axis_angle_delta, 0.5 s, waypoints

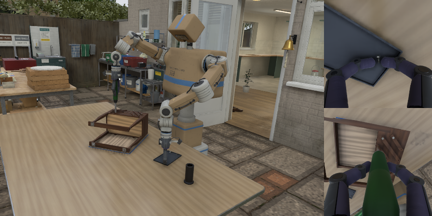R 465 -177 295, 1 -2 -100, -70 -71 1, 22, tips 0 -18 144, 0 21 146. L 399 293 1, 2 3 -100, 59 81 3, 9, tips 0 13 130, 0 -12 130. Base. Camera 1124 1257 654, -56 -78 -28, -82 57 4

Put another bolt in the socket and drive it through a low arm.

right position: 0.0 -0.2 -1.0; rotation: -0.88 0.47 -0.01 0.5; gripper: 0.7; thumb: 0.0 2.6 -1.3; index: 0.0 -4.0 -2.2
left position: 0.1 0.1 -0.3; rotation: 0.43 -0.18 0.89 0.1; gripper: 0.0; thumb: 0.0 -0.5 -0.2; index: 0.0 0.5 -0.2
base: 0.0 0.0 0.0
